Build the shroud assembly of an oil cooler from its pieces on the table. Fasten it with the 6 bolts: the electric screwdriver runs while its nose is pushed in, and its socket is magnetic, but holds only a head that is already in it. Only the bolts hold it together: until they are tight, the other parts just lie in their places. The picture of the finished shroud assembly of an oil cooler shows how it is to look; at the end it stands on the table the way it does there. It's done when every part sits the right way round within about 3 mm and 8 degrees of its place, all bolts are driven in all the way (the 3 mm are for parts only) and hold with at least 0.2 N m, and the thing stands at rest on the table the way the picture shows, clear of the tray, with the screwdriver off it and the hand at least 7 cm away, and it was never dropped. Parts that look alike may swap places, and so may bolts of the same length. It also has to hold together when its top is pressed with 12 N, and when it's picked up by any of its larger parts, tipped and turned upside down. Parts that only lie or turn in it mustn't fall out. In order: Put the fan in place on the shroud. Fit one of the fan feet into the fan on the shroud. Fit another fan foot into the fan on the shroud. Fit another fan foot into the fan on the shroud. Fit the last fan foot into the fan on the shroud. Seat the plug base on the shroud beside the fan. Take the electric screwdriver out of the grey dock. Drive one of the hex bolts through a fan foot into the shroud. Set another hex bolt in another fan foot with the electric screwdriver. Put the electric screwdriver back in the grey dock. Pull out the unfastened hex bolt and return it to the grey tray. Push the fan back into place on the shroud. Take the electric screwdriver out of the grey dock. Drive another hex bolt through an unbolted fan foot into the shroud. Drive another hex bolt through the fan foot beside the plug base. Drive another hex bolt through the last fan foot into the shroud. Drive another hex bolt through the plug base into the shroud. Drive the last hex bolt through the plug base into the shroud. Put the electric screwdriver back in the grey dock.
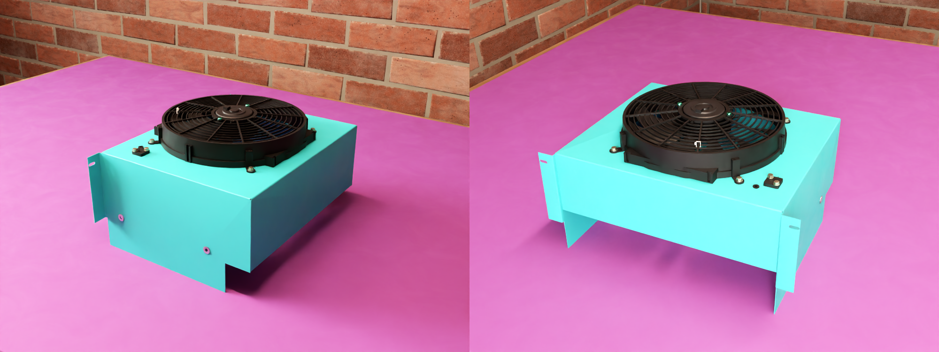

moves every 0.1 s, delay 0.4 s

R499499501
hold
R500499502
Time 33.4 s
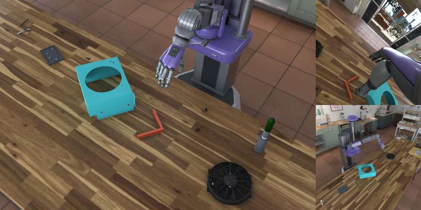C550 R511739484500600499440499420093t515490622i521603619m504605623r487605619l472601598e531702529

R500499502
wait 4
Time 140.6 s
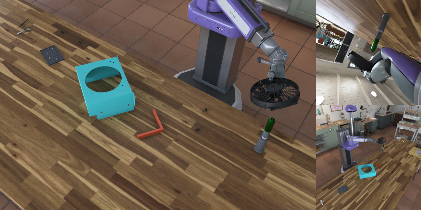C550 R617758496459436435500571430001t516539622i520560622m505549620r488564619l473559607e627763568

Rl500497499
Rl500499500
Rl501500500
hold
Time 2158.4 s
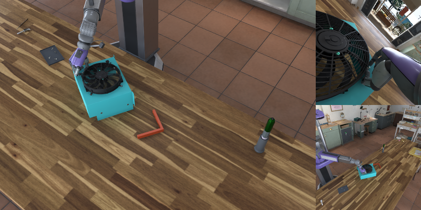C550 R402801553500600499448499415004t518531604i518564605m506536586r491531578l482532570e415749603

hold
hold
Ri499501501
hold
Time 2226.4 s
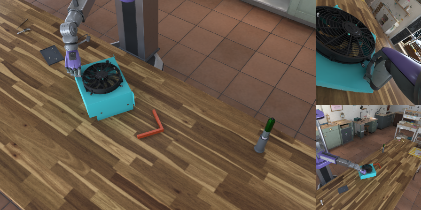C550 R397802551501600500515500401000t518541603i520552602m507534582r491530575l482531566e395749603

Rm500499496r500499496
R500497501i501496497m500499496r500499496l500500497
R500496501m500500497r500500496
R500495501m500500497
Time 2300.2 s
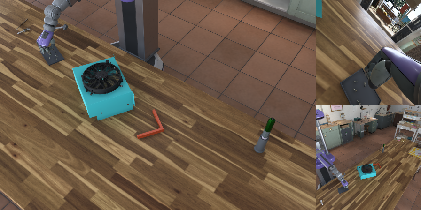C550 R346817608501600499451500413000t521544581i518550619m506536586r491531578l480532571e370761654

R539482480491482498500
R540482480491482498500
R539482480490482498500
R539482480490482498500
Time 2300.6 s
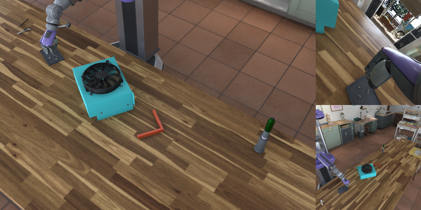C550 R356812602503600493466494406000t521544581i518550619m506536586r491531578l480532571e375758653

R537483481490482498500
R537484481490482498500
R536484481489482497500
R536484482489482498500
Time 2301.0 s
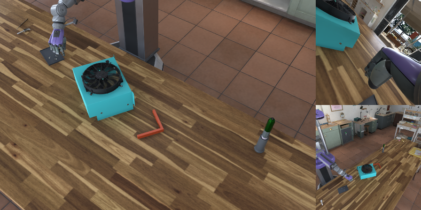C550 R372805593507598482490483402000t521544581i518550619m506536586r491531578l480532571e381756651

R534485483489483498500
R534486483489483498500
R533487483488483498500
R532488483487483498500
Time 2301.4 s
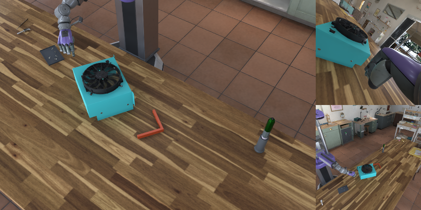C550 R388798584515595471515469406000t521544581i518550619m506536586r491531578l480532571e384755646

R530490484487483498500
R528491485487484498500
R526494487487484498500
R524497489487484499500
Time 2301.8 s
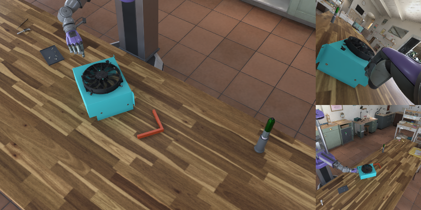C550 R403793576524589461536455418000t521544581i518550619m506536586r491531578l480532571e387756639

R519500490486485499500
R515502492487486498500
R509504495489489497500
R504504498492492497500
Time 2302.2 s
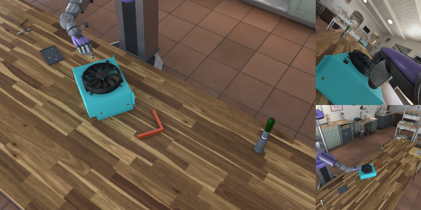C550 R415789569535581453553441438000t521544581i518550619m506536586r491531578l480532571e389760630

R501502500495496499500
hold
hold
R500499501
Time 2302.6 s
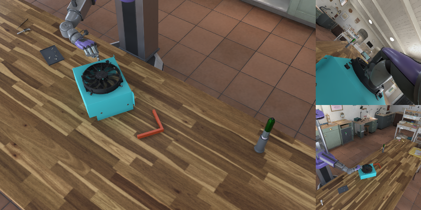C550 R421790566545571447560431460000t521544581i518550619m506536586r491531578l480532571e387767624

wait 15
R500502501
R500509501
R499513502
R497510501
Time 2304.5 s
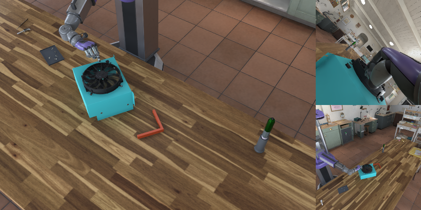C550 R421791566547570446561430463000t521544581i518550619m506536586r491531578l480532571e387768624

R498509499501500500500i501497499
Ri501496499
Ri501494498
R501507497i501492498
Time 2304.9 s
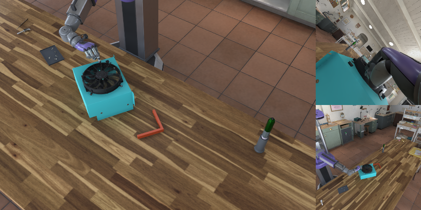C550 R421793567547569446561430463000t521545581i517556621m506536586r491531578l480532571e386771624

Ri501491497
Ri502489497
Ri502488497
Ri502487496
Ri502487496
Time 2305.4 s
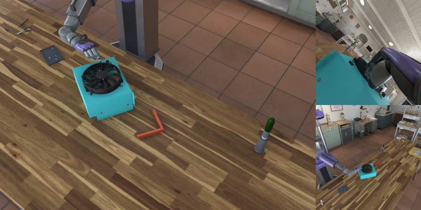C550 R420794567548569446560429463000t521545581i516558622m506536586r491531578l480532571e386772624

Ri502486496
Ri503485495
Ri503484495
Ri503484494
Ri502483494
Ri502482493
Ri503481493
Ri504480493
Ri503480492
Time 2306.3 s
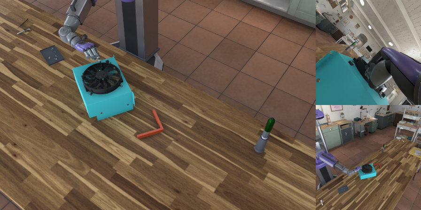C550 R420793567548569446560429463000t521545581i517557621m506536586r491531578l480532571e386771624

Ri502479491
Ri504479491
Ri504476490
Ri504478491
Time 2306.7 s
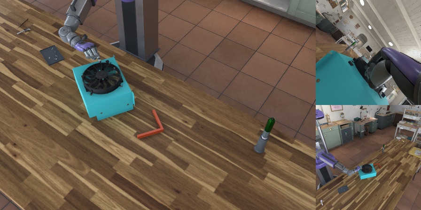C550 R421793567548569446560429464000t521545581i517555621m506536586r491531578l480532571e386771624

Ri505477490
Rt500502499i500498499
Rt500502499i499504502
Ri499505502
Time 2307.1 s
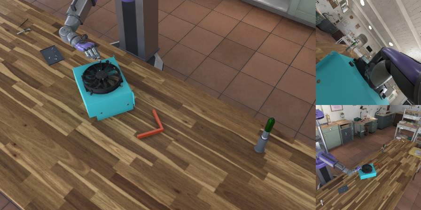C550 R421794567548569446561430463000t521544581i518546618m506536586r491531578l480532571e386772624

hold
Ri499503501
Ri500503501
hold
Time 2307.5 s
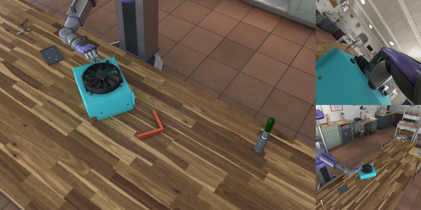C550 R421796566547570446561430462000t521543581i519544617m506536586r491531578l480532571e386772624

Ri500502501
hold
Ri499502501
hold
Ri499503501
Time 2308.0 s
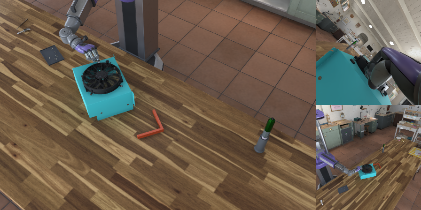C550 R421796566547570446561430462000t521544581i518548619m506536586r491531578l480532571e386772624

hold
hold
hold
Ri499504501
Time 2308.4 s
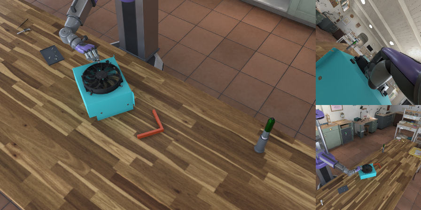C550 R421796566547570446561430462000t521544581i518548619m506536586r491531578l480532571e386772624

hold
hold
hold
Ri499504501
hold
Ri499505501
hold
hold
hold
Ri499505502
hold
Ri499506502
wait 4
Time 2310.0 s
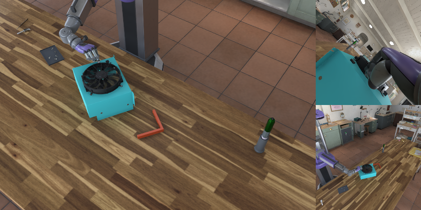C550 R421796566547570446561430462000t521544580i518549619m506536586r491531578l480532571e386772624

hold
hold
hold
hold
hold
Ri498506502
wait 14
Ri499506501
hold
Ri499507501
Ri498509502
Ri499502501
Ri500500501
R499495501i500499500
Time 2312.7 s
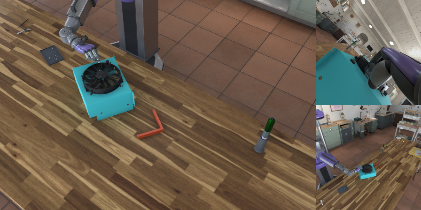C550 R421796566547570446561430462000t521544580i518550619m506536586r491531578l480532571e386772624

R499491502i500498499
R499488504i500497499
R498486506i500500501
R497484507
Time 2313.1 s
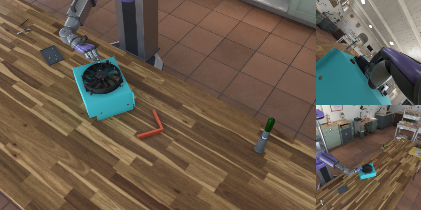C550 R421795566547570446561430462000t521544580i518550619m506536586r491531578l480532571e386772624

R497484507
R497489505
R498494503
hold
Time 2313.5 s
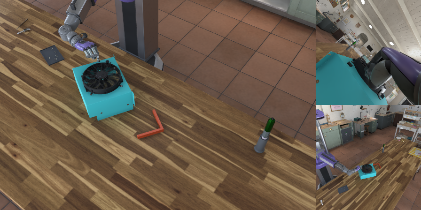C550 R420791567547570446561430462000t521544580i518549619m506536586r491531578l480532571e386767626

R500499501
hold
hold
hold
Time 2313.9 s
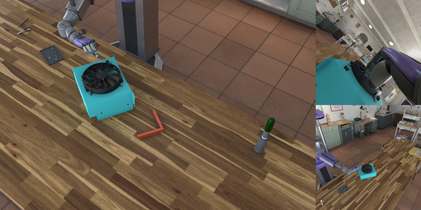C550 R419787569547570446561430462000t521544580i518550619m506536586r491531578l480532571e385765627

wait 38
R500499501501501500500
R500498501504504499500
R500497501508507498500
R500496501512510498500
R500496500514512498500
R501496500514513497500
